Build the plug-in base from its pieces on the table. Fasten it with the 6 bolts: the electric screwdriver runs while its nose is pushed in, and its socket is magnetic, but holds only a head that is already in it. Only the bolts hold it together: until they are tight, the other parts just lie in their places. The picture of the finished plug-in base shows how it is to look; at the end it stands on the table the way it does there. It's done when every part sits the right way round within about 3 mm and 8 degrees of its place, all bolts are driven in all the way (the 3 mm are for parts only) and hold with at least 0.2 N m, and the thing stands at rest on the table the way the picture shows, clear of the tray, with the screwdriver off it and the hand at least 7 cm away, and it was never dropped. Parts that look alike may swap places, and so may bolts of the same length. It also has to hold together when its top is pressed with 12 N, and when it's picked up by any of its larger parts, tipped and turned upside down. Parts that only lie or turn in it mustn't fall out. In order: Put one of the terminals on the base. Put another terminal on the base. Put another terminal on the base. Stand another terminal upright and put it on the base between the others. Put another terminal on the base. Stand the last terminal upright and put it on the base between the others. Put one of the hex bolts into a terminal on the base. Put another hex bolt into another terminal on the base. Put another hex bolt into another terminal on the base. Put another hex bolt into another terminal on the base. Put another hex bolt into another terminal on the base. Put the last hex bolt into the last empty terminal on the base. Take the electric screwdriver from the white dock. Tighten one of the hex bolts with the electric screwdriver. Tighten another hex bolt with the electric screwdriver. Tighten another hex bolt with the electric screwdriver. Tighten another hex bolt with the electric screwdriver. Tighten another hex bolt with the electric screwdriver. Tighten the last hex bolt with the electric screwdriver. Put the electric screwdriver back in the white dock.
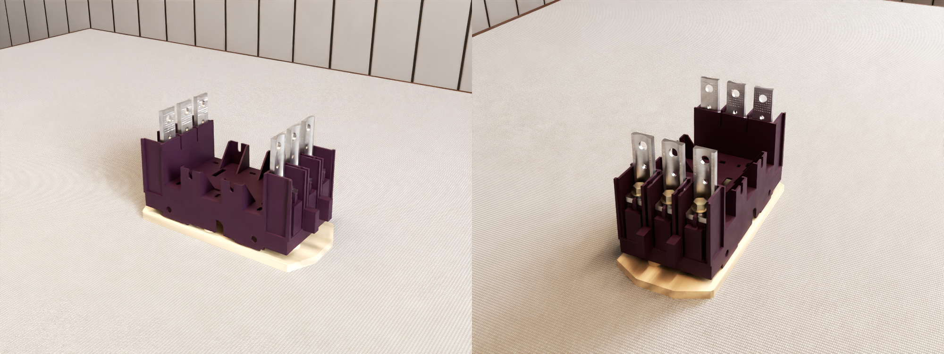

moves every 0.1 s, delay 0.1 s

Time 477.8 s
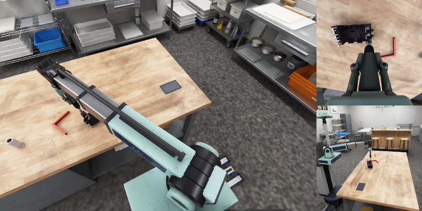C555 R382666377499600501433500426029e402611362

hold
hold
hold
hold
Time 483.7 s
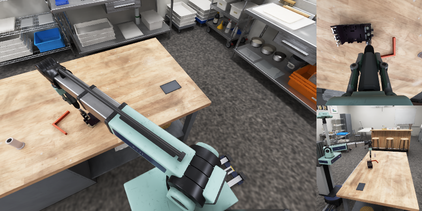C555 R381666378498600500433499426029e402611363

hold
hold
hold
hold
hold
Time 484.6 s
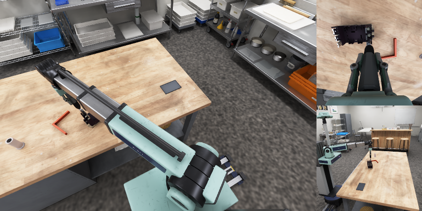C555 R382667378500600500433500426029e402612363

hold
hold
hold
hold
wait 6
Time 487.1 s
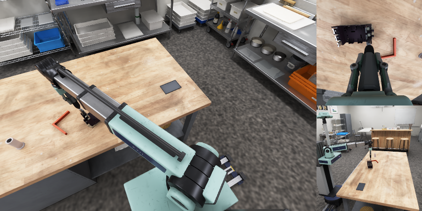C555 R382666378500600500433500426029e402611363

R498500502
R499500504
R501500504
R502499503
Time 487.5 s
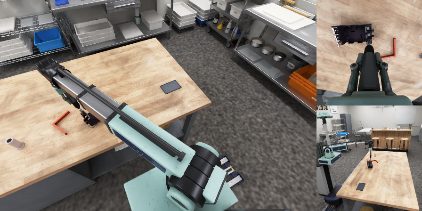C555 R381667378501600499433500426029e401612364

R503499502
R504499500
R504499499
R504499498
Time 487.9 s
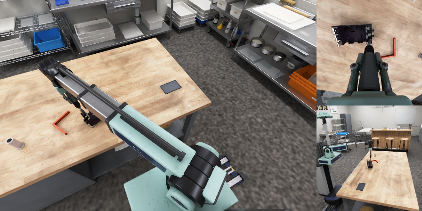C555 R382667379499600498433499426029e402612365

R503499497
R501499496
R499499496
R498499496
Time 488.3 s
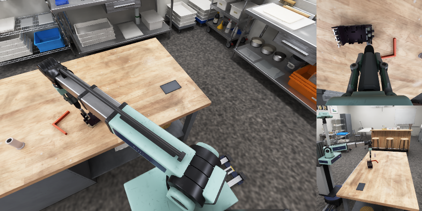C555 R383667378499600500433499426029e404612363

R497499498
R496499499
R496499501
R496499502
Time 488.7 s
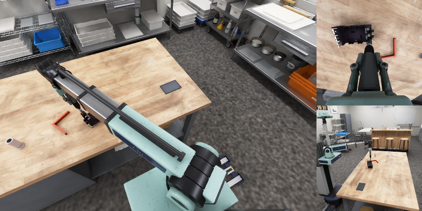C555 R382667377500600500433500426029e402612362

R498499502
R501499502
R503499501
hold
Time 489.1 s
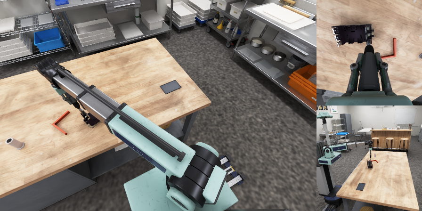C555 R381667378500600499433500426029e401612363

hold
hold
R500499500
hold
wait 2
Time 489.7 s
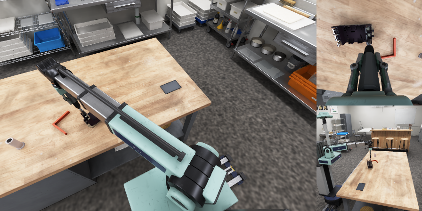C555 R382667378500600499433499426029e402612364

hold
R500500500
R500502500
R500504500
R500505500
R500506500
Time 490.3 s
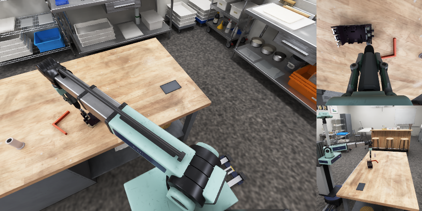C555 R382667378499600499433499426029e402612364

hold
hold
R500504500
hold
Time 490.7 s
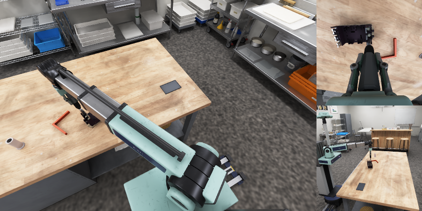C555 R382668378500600499433499426029e402613364

R500505500
hold
hold
hold
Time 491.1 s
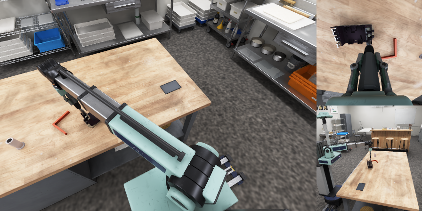C555 R382668378500600499433499426029e402613364

R499504500
R499505500
hold
hold
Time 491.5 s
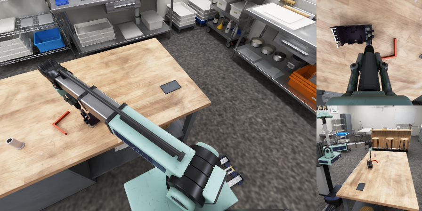C555 R382669378500600499433499426029e402613364

R500504500
R500505500
hold
hold
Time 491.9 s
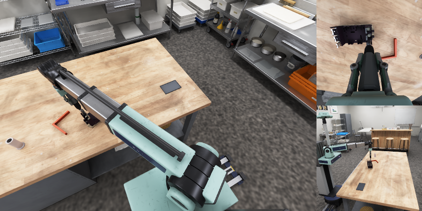C555 R382669378500600499433499426029e402614364

hold
R499505500
hold
hold
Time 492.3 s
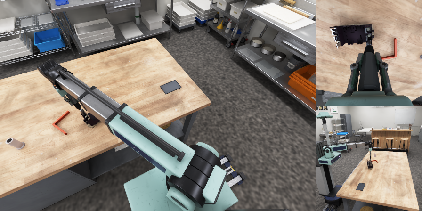C555 R382669378500600499433499426029e402614364

hold
R500504500
R500505500
hold
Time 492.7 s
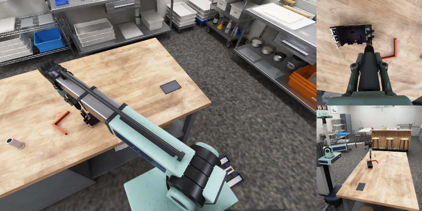C555 R382670378500600499433500426029e402614364

hold
hold
R500505500
hold
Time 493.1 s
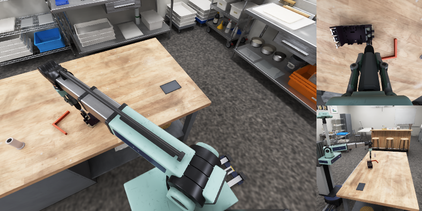C555 R382670378500600500433499426029e402615364

hold
hold
hold
hold
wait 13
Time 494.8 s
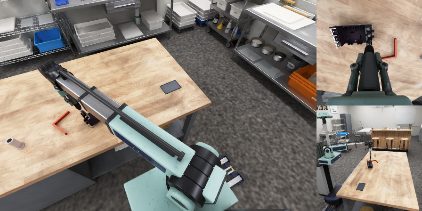C554 R381669376500600500433499425029e401614362

hold
hold
hold
hold
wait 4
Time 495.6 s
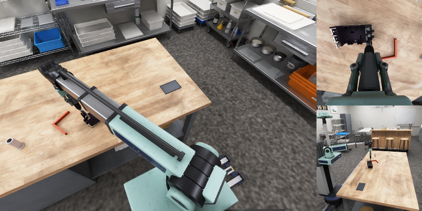C554 R381669376500600500433499425029e401614362

hold
R500501502499500500500
R501497503498500501500
R500494502
R500494501
R499494500
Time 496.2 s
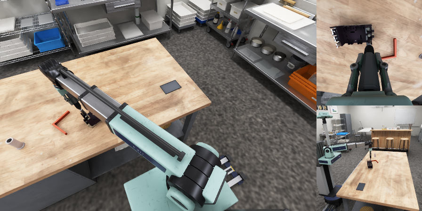C555 R382669379499600498433498426029e402614365

R500492500
R500493500
hold
hold
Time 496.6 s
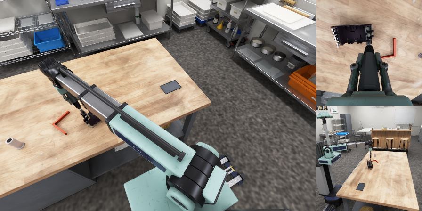C555 R382667379499600498433498426029e403612365

R500499500
hold
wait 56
R500497499500500499500
R499494497
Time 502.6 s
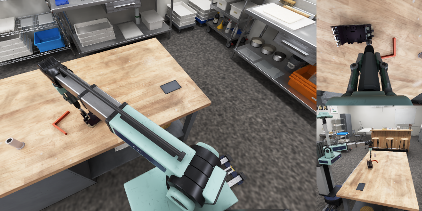C555 R382667379499600498433498426029e403612365

R500490494501500499500
R503488491501500499500
R509490488501500499500
R514495487
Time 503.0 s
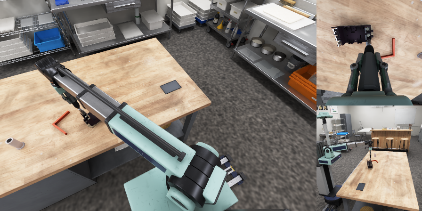C555 R382665377500600499433499426029e402610363

R514503490
R510507494
R505508498
R502506499
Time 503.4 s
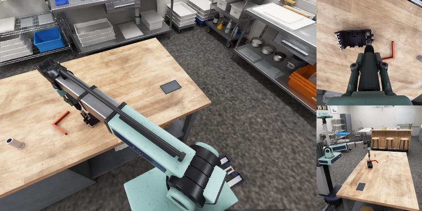C555 R386665373501600499433500426029e406611359

R500503499
R498501498
R499501497
R500501498
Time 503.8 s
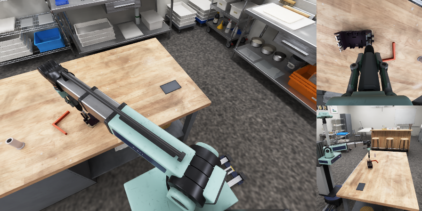C555 R386666373501600500433500426029e406611359

R503501499
R504501500
R503501501
R503501502
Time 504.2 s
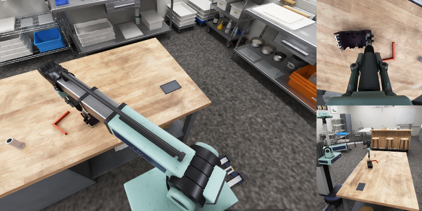C555 R387666373500600500433500426029e407611359

R501502502
R500502503
R499501503
R498501502
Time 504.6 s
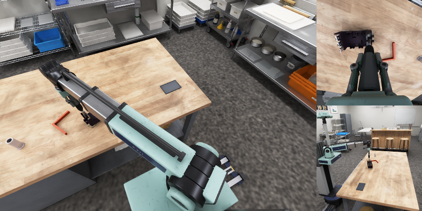C555 R387666374500600499433499426029e407611359

R497501501
R496501500
R497501499
R498500497
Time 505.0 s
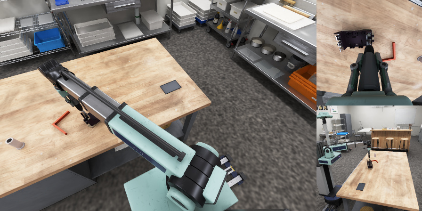C555 R386667374501600499433499426029e406612360

R499499496
R500499496
R501499497
R502499498
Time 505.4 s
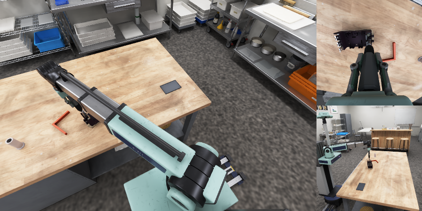C555 R386667373501600500433501426029e406612358

R502499500
R501499502
R501499502
hold
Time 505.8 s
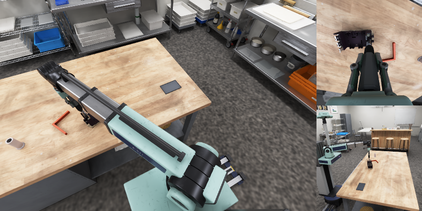C555 R387667373501600500433500426029e407612359

hold
hold
hold
hold
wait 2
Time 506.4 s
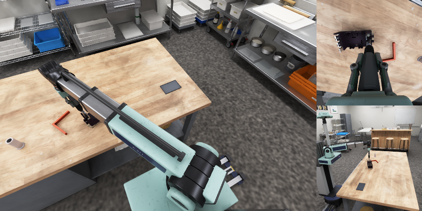C555 R387667373501600499433500426029e407612359

R500499500
R500501500
R500503500
R500505500
R500507499
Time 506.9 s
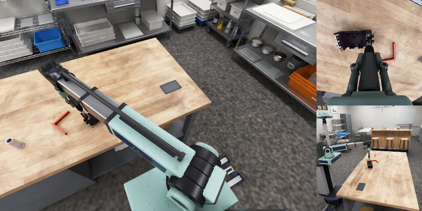C555 R387667373501600499433500426029e407612359

hold
hold
R500503500
R500504500
